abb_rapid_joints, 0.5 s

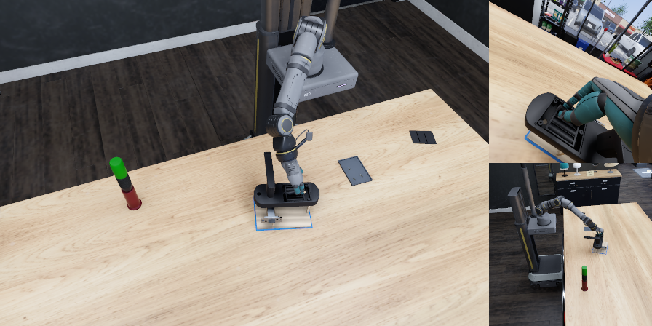R joints 32 55 -10 63 53 42 -47, 599 -284 863, 9 28 -95, 95 -30 0, 2, tips 14 27 105, 14 46 106, 5 37 56. Torso joints 504. Base. Camera 1122 -670 1789, -58 22 -79, 35 94 0
MoveAbsJ [31.8,54.7,-9.7,62.9,53.4,41.6,-46.9], vmax, fine, tool0;
g_MoveTo 1.9;
Set_thumb [13.5,27.1,104.9];
Set_index [13.6,45.9,106.1];
Set_middle [5.0,37.3,55.6];
Set_torso [504.5];
Set_base [0.0,0.0,0.0];

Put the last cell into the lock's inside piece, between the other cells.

MoveAbsJ [30.8,55.8,-10.2,63.2,53.1,39.4,-46.1], vmax, fine, tool0;
g_MoveTo 0.0;
Set_thumb [14.1,35.8,102.7];
Set_index [14.4,42.6,104.2];
Set_middle [5.0,36.9,55.7];
Set_base [0.0,0.2,0.0];
